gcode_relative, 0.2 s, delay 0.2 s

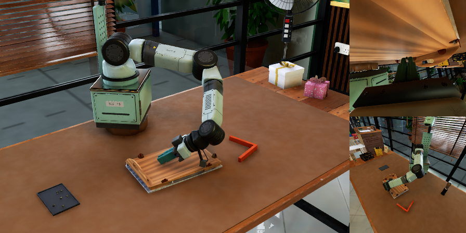R 229 -338 53, -83 1 -56, -1 -100 0, 6. Camera 485 -1601 875, -14 88 -45, 99 15 -2

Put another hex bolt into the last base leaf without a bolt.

G91 G1 X-4.6 Y0.8 Z2.5 A-0.3 B-2.0 C-6.7 S3.3
